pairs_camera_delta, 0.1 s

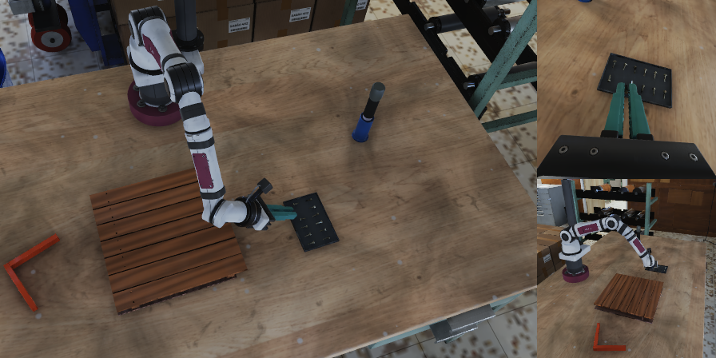R 53 85 1329, 67 6 74, 48 72 -50, 6. Camera 1210, 8 -52 -85

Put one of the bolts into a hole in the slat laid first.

position x=-31 y=+16 z=-30 rotation rx=-9.4 ry=-5.8 rz=-0.9 grip=-6
